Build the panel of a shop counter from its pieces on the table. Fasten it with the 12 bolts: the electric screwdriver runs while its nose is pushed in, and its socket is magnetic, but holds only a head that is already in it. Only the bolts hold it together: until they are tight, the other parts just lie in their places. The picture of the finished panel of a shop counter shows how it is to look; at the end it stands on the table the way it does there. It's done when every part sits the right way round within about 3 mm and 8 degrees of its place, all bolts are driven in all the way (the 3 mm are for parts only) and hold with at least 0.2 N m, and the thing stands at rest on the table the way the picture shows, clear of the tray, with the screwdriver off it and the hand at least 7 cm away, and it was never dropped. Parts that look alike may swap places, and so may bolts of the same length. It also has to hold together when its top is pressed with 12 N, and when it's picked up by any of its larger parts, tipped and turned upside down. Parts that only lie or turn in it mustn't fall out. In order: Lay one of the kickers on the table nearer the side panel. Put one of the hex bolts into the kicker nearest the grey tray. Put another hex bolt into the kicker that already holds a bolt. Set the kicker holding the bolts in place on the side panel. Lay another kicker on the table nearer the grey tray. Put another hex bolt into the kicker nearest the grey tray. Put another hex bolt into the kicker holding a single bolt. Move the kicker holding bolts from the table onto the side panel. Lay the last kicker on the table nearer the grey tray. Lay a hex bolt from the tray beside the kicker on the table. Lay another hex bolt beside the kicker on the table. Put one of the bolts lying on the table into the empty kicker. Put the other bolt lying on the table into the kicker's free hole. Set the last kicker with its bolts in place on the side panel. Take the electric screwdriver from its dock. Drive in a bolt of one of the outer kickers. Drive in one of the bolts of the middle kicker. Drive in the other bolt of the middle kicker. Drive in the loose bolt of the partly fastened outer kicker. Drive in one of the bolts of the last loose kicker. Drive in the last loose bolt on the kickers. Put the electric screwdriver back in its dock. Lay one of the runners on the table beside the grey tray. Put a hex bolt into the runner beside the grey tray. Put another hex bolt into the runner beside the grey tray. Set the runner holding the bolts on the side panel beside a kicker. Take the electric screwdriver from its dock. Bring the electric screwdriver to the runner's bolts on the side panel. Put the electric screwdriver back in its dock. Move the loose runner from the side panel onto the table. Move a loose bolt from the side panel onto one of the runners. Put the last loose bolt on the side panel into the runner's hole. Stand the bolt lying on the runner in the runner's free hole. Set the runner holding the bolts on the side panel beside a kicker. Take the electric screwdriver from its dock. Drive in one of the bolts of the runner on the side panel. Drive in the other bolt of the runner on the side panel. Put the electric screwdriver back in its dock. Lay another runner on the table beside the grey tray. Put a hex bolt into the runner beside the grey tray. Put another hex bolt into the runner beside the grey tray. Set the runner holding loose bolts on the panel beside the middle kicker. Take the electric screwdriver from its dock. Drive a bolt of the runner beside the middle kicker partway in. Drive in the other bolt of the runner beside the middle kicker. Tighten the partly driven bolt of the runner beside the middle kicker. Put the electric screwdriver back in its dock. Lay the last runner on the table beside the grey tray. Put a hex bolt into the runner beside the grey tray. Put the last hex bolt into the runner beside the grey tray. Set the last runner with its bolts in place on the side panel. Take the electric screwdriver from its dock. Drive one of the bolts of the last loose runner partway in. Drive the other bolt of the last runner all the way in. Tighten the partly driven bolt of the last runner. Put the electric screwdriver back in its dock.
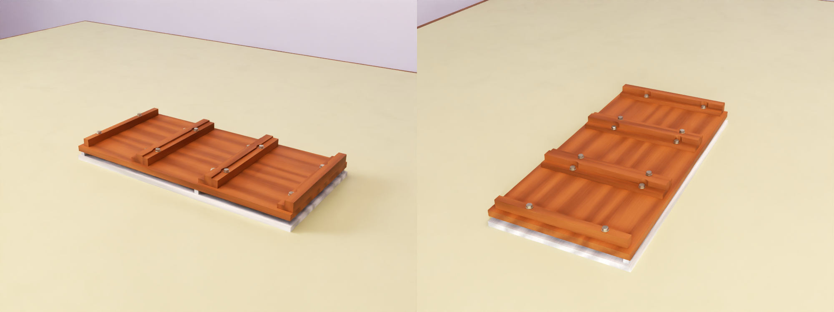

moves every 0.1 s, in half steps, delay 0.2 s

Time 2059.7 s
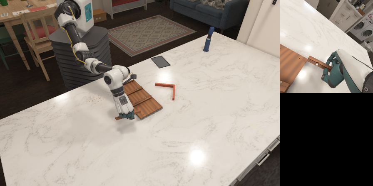C542 R481690415497599511552511415004t518533606i518559608m507545563r490543556l478541551e417650490

B496484506
B497487505
B497489504
B498491504
B499493503
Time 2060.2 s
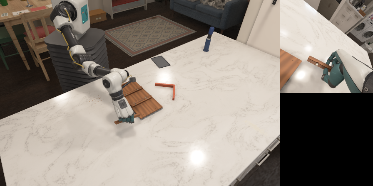C542 R481690410497599511554511416004t518533606i518559608m507545563r490543556l478541551e415650484

B499496502
hold
hold
hold
hold
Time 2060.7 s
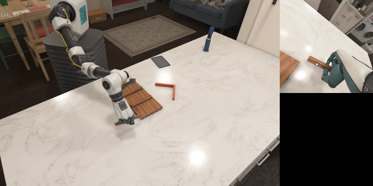C542 R482690408497599511554511417004t518533606i518559608m507545563r490543556l478541551e415650482

hold
hold
hold
hold
hold
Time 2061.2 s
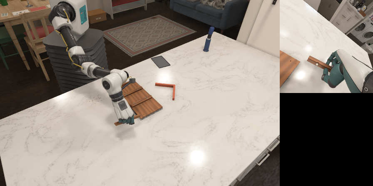C542 R481690409497599511554511417004t518533606i518559608m507545563r490543556l478541551e415650482

hold
hold
hold
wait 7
R496500500
R491508495
